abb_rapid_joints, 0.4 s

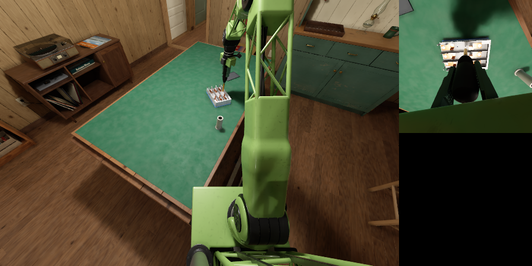R joints -1 44 87 0 49 61, 948 6 196, 0 -1 -100, -86 -51 1, 37. Torso joints 622. Base. Head 0 54. Camera 14 195 773, 59 0 -81, 0 -100 0
MoveAbsJ [-0.5,43.9,87.3,-0.2,49.0,60.7], vmax, fine, tool0;
g_MoveTo 36.6;
Set_torso [621.6];
Set_base [0.0,0.0,0.0];
Set_head [-0.1,54.1];

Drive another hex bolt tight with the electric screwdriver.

MoveAbsJ [-0.7,46.7,80.8,0.0,52.5,60.7], vmax, fine, tool0;
g_MoveTo 0.5;
Set_base [0.1,0.0,0.0];
